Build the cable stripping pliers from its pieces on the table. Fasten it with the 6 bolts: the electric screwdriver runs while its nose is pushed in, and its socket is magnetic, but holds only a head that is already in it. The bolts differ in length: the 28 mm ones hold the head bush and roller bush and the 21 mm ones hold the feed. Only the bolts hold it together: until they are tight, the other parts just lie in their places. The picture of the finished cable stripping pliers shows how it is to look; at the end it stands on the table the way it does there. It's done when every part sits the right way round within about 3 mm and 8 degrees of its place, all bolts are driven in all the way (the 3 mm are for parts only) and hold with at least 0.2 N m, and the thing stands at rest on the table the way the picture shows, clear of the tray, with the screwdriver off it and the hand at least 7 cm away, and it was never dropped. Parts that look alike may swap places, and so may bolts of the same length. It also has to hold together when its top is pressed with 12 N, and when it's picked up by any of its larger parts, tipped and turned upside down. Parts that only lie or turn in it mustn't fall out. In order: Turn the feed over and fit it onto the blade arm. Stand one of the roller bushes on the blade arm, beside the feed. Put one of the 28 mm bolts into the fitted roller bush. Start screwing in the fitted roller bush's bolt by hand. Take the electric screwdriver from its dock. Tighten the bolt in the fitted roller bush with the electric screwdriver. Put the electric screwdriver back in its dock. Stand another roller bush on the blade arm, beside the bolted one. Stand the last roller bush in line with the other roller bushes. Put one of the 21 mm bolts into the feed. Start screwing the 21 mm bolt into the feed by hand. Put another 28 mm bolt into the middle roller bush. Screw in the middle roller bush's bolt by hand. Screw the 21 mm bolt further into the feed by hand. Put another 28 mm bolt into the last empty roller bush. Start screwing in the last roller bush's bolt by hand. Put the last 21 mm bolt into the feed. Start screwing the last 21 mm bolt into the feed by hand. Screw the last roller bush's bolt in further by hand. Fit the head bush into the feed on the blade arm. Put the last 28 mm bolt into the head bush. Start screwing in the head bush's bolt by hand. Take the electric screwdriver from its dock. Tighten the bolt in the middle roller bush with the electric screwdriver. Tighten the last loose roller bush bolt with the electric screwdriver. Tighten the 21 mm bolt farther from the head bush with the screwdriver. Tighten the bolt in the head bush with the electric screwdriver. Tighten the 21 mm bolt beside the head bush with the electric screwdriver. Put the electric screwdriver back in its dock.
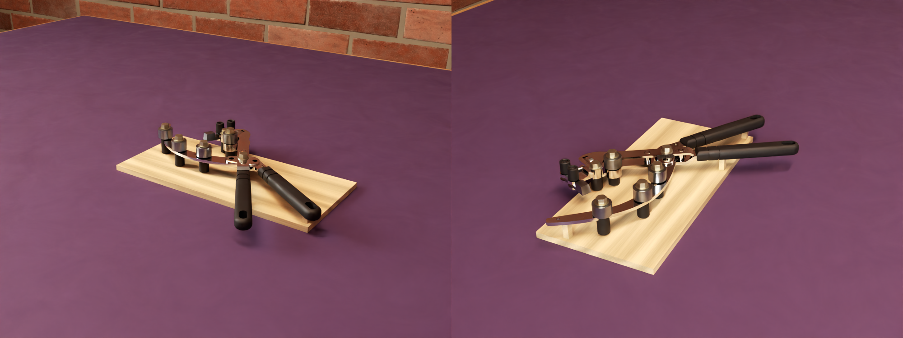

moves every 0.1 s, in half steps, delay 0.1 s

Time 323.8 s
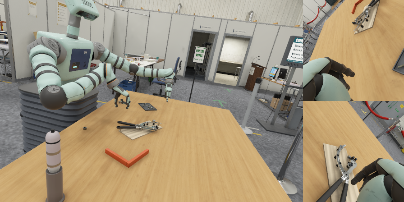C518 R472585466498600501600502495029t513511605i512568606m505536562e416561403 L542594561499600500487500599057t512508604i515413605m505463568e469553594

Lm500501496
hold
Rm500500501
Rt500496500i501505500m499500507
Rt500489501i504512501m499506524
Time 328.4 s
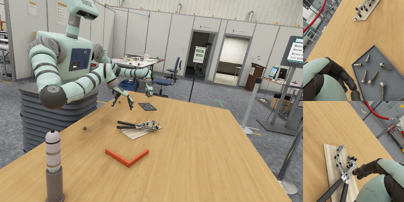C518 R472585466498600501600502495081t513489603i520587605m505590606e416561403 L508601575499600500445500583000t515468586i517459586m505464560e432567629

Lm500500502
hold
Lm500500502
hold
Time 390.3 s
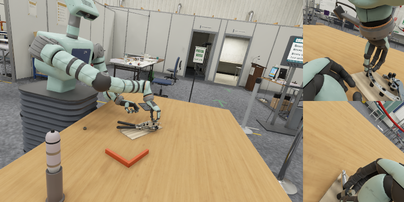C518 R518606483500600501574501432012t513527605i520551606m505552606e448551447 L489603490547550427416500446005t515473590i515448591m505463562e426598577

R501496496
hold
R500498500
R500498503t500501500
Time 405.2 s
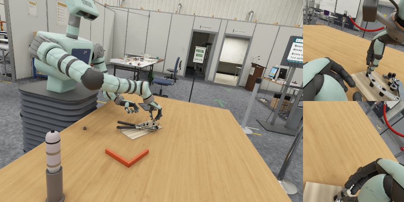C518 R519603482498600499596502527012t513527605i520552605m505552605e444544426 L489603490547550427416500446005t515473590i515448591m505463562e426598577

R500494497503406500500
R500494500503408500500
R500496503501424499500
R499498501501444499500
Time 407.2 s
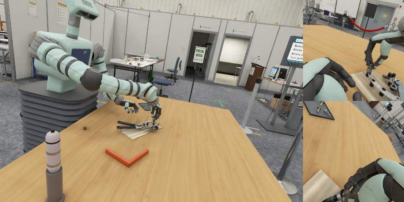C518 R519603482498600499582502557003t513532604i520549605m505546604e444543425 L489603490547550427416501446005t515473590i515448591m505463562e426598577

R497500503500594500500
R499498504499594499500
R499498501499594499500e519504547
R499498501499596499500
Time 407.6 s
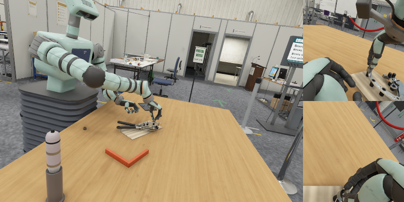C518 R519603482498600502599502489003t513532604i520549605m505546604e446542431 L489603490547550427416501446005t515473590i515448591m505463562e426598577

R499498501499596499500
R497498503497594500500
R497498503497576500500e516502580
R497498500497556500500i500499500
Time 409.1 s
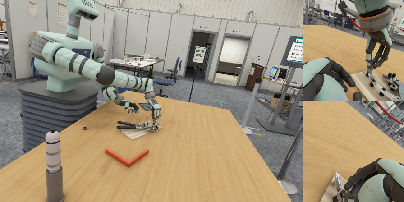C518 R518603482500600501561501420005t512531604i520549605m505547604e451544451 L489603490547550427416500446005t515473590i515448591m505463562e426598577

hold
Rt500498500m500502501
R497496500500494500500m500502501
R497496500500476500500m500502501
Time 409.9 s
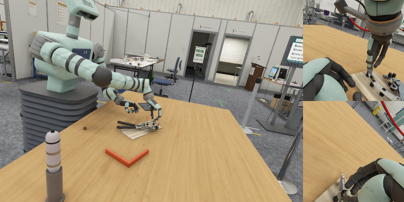C518 R519603482499600500592501461012t513527604i520552605m505552605e448543437 L489603490547550427416500446005t515473590i515448591m505463562e426598577

R496498499503404500500
R497496500501406501500
R499496499501406501500
R500496497503406500500
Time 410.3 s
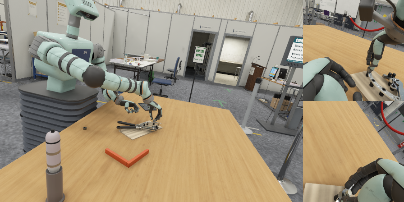C518 R519603482498600499597502523013t513527604i520552605m505552605e445542428 L489603490547550427416500446005t515473590i515448591m505463562e426598577

R500496497503404500500
R501496499503406500500
R501494501503412500500
R499496501503428500500
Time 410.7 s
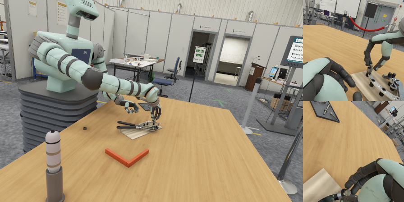C518 R520603482499600499551502586013t513527604i520552605m505552605e445546430 L489603490547550427416501446005t515473590i515448591m505463562e426598577

R497496503501450499500
R497496503500476500500
hold
hold
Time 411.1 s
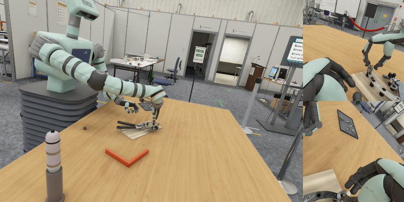C518 R520603483499600500530501595013t513527604i520552605m505552605e447547437 L489603490547550427416500446005t515473590i515448591m505463562e426598577

Rt500503500i500497500m500497500
Rt500505500i500496500m500496500
Ri500496500m500496500
Ri500499500m500499500
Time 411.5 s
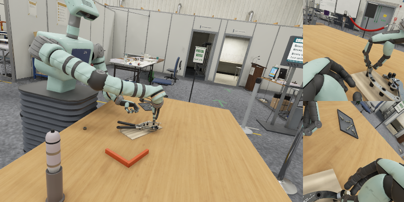C518 R520603483499600499531501595006t513530604i520549605m505549605e447547437 L489603490547550427416500446005t515473590i515448591m505463562e426598577

Rt500503499i500498499m500499499
Rt500504498m500498499
R497498500499506499500t500504499
R497498500499524499500t500503499
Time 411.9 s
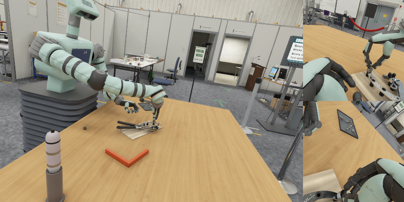C518 R520603483499600499532501595003t513532604i520548605m505548604e447547436 L489603490547550427416500446005t515473590i515448591m505463562e426598577

R497496500500546500500
R496496502500570500500
R496498502501586499500e494458459
R496498502501590499500
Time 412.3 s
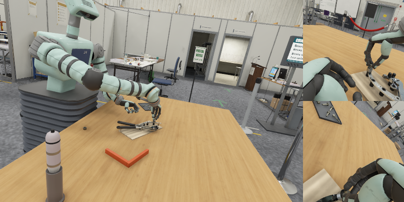C518 R520603482499600499574502567002t512532604i520548605m505547604e444542426 L489603490547550427416501446005t515473590i515448591m505463562e426598577

R494498503501590501500
R496498504501592501500
R499498504500594500500
R500498503499596499500
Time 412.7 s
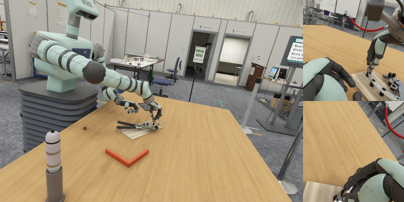C518 R519603482498600501599502513002t513532604i520548605m505547604e446538427 L489603490547550427416501446005t515473590i515448591m505463562e426598577

R500498503499596499500
R499498501499596499500
R499498501497592500500
R499498501499574501500e514504579
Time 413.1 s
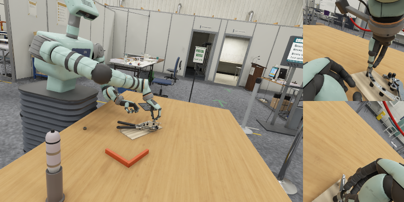C518 R518603482500600502578501437003t511532604i520548605m505547604e450541444 L489603490547550427416501446005t515473590i515448591m505463562e426598577

R497498503499550501500t502503499
R496498502499526501500
hold
R497498500499502501500
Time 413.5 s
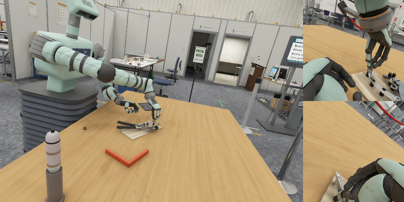C518 R518603483500600502561501421003t512532604i520547605m505547604e451540451 L489603490547550427416500446005t515473590i515448591m505463562e426598577

Rt501502500i499499500
hold
hold
hold
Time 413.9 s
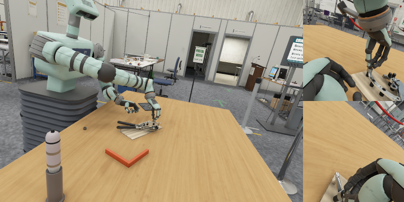C518 R518603483500600501561501420003t512532604i520548605m505547604e451540452 L489603490547550427416500446005t515473590i515448591m505463562e426598577

Rt500501500i500499500
Rt500499500i501500500
Ri500501500m500501500
Rt500498500i500502500m500502500
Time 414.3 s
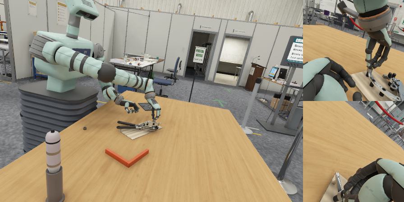C518 R518603483500600501561501420004t511531604i520548605m505547604e451540452 L489603490547550427416500446005t515473590i515448591m505463562e426598577

Rt500498500i500503500m500503500
Rm500503500
hold
Rt501498500m500501501
R499496499500488500500i500501500m500501501
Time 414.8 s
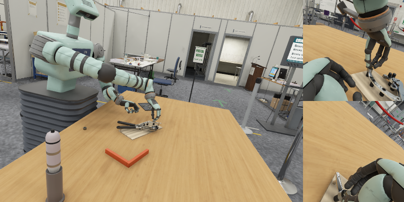C518 R518603483499600501561501420009t511529604i520551605m505550604e451541452 L489603490547550427416500446005t515473590i515448591m505463562e426598577

R499496499500468500500t501498500m500501501
R497496497500444500500
R497496497500422500500m500501500
R497498497500408500500e483494421
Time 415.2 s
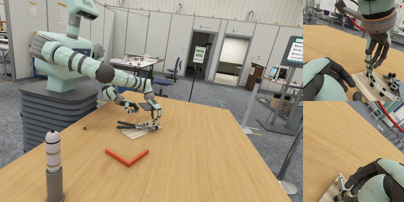C518 R518603483499600501578501437012t512527604i520551605m505551605e450540445 L489603490547550427416500446005t515473590i515448591m505463562e426598577

R497498497503406500500
R497496497503406500500
R499494499501404501500
R497496500501406501500
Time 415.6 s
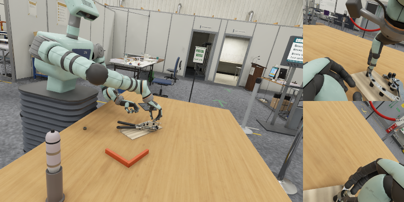C518 R519603482498600500599502513012t512527604i520552605m505552605e446539427 L489603490547550427416500446005t515473590i515448591m505463562e426598577

R499496499503408500500
R501496499503410500500
R501496499501408499500
R499496501503416500500
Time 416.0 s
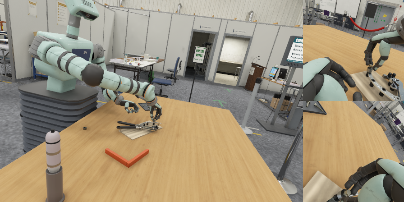C518 R520603482498600498567502574012t512527604i520552605m505552605e445543428 L489603490547550427416501446005t515473590i515448591m505463562e426598577

R499496501503434500500
R499496501501460499500
R496498502500484500500
hold
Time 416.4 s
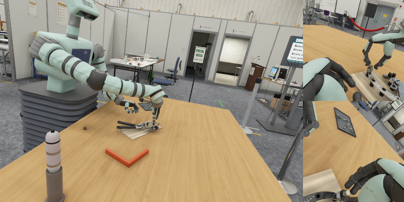C518 R520603483499600500531500595012t512527604i520552605m505552605e447546436 L489603490547550427416500446005t515473590i515448591m505463562e426598577

R497496500499500499500
Rt500504500i500496500m500496500
hold
R497496500t500504500i500496500m500496500
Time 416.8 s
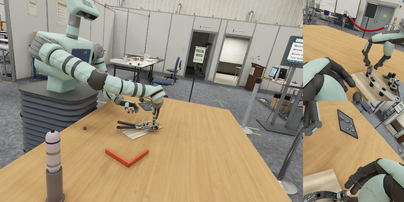C518 R520603483499600499531501595009t512528604i520550605m505550605e447546436 L489603490547550427416500446005t515473590i515448591m505463562e426598577

Ri500499500m500499500
Rt501503499m500499499
Rt501504499i499499500
R497496500500510500500i499498499m500499499
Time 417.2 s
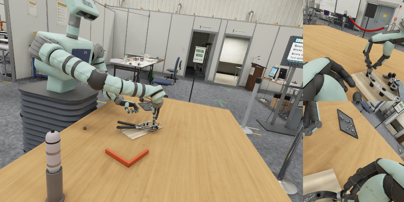C518 R520603483499600499531501595005t513531604i520548605m505548605e447546436 L489603490547550427416500446005t515473590i515448591m505463562e426598577

R497496500500530500500m500499500
R497496500500554500500e488482457
R497496500500576500500i500499500
R496498502500588500500
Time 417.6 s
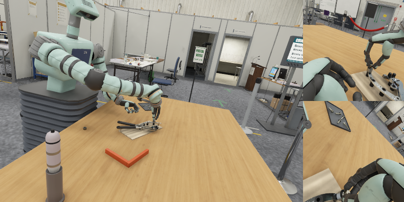C518 R520603482499600499559502581003t513531604i520548605m505547604e445542427 L489603490547550427416501446005t515473590i515448591m505463562e426598577

R497498503500588500500
R497498503500588500500
R497498503500592500500
R499498501501594499500
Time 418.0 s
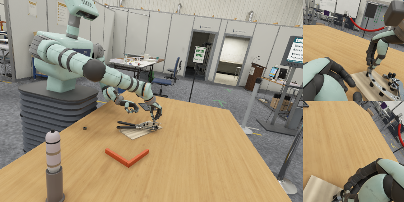C518 R519603482498600500596502526003t513532604i520548605m505547604e447534428 L489603490547550427416501446005t515473590i515448591m505463562e426598577

R499498501499594499500
R500498503499596499500
R500498503499596499500
R499498501499588501500t501503499e516506586
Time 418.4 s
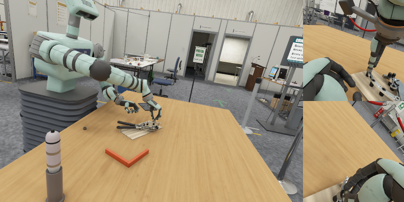C518 R519603482500600502590501456003t512531604i520547605m505547604e450537441 L489603490547550427416501446005t515473590i515448591m505463562e426598577

R499498501499570501500
R496498502497548500500
R496498502499522501500i500499500
R497498500499506501500
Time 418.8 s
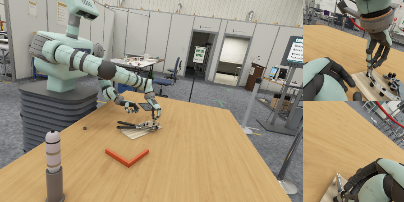C518 R518603483500600502563501422003t512531604i520547605m505547604e452537451 L489603490547550427416500446005t515473590i515448591m505463562e426597577

hold
hold
hold
Rt500501500
Rt500499500i500501500
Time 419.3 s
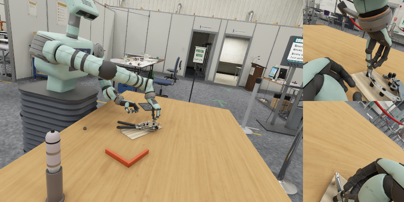C518 R518603483500600501561501420003t512532604i520547605m505547604e452537452 L489603490547550427416500446005t515473590i515448591m505463562e426597577

Rm500501500
Rt500498500i500502500m500502500
Rt500497500i500503500m500504500
hold
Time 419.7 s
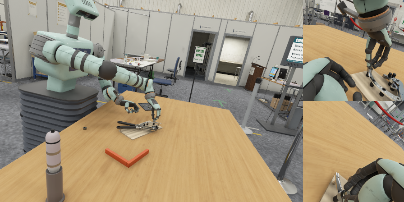C518 R518603483500600501561501420007t512530604i520549605m505548604e452537452 L489603490547550427416500446005t515473590i515448591m505463562e426597577

Ri500502500
Rt501499500i500502500
R497496500500486500500t501499500m500501501
R497496500500466500500m500501501
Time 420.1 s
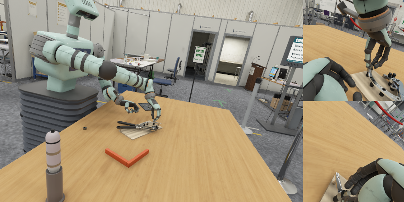C518 R518603483500600501562501421011t512528604i520551605m505551604e452537452 L489603490547550427416500446005t515473590i515448591m505463562e426597577

R497498497500442500500m500501501
R497498497501418501500m500501500
R497496497501408501500e483492421
R497496497501406499500
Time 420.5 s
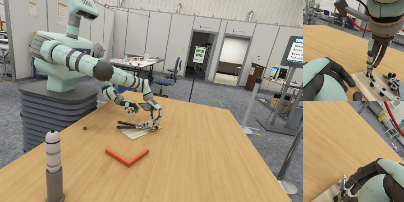C518 R519603482499600500595501469012t512527604i520552605m505552605e449536436 L489603490547550427416500446005t515473590i515448591m505463562e426598577

R497496497503406500500
R499496499501406501500
R499496499501408501500
R499496499503410500500
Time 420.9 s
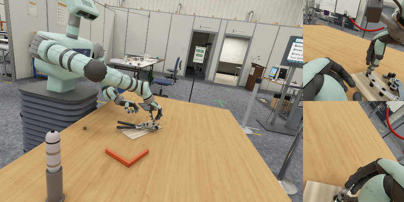C518 R519603482498600499592503540012t512527604i520552605m505552605e446535426 L489603490547550427416501446005t515473590i515448591m505463562e426598577

R501496499503412500500
R501496499501410499500
R496496502503416500500
R496496502503434500500
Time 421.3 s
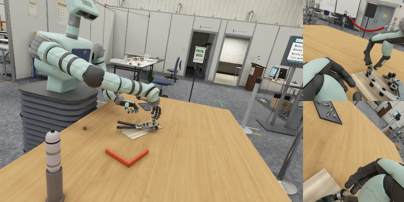C518 R520603482499600499548502588012t512527604i520552605m505552605e446544431 L489603490547550427416500446005t515473590i515448591m505463562e426598577

R499498501501458499500
hold
R496496502
hold
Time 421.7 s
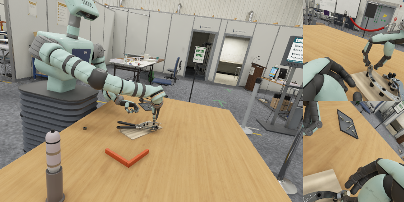C518 R520603483499600500531501595012t512527604i520552605m505552605e447546436 L489603490547550427416500446005t515473590i515448591m505463562e426598577

Rt500503500i500495500m500495500
hold
Rt500503500i500495500
Rt500499500i500499500m500499500
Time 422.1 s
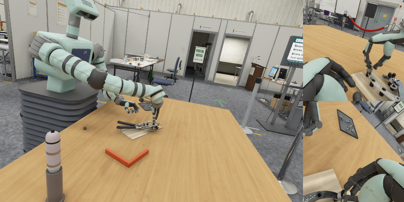C518 R520603483499600500531501595005t513530604i520548606m505548605e447545436 L489603490547550427416500446005t515473590i515448591m505463562e426598577

Rt500502499i499499499m500499499
hold
R497496500500510500500t501503499i500498499m500499499
R497496500500530500500m500499500
R499496499499554499500t500502500e490478458
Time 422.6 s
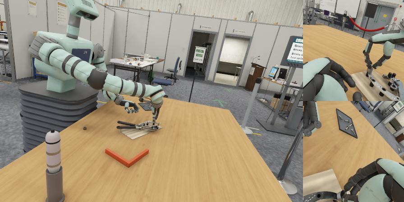C518 R520603483499600500534501594004t513531603i520547605m505547604e447545435 L489603490547550427416500446005t515473590i515448591m505463562e426598577

R497496500497576500500
R497496500500586500500
R496498502503586500500
R496498502503584500500t501502500
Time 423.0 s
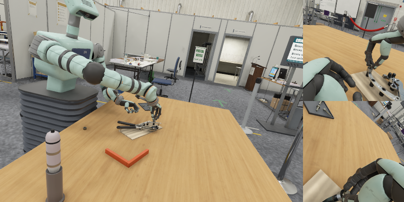C518 R519603482498600499582502558003t512531604i520547605m505547605e446533426 L488603490547550427416501446005t515473590i515448591m505463562e426598577

R499498501500588500500
R500498503500594500500
R499498504499596499500i499498500m500499500
R497498503499596499500e522504570
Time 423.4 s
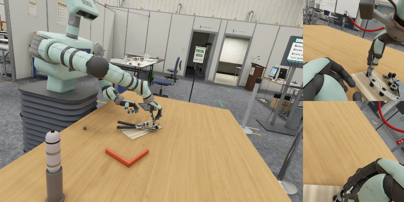C518 R519603482498600502600502493003t512531604i520547605m505547605e449532434 L489603490547550427416501446005t515473590i515448591m505463562e426598577

R499498501497596500500
R499498501497588500500t501503499
R497498503499572501500m500499500
R496498502499550501500t502504499
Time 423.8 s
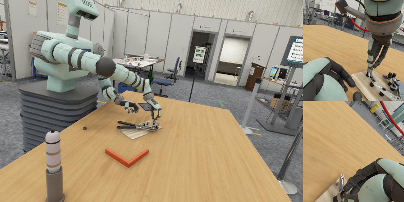C518 R518603482500600502573501432003t512531604i520546605m505546605e452534449 L489603490547550427416500446005t515473590i515448591m505463562e426598577

R494498500499524501500
hold
Rt501503499
hold
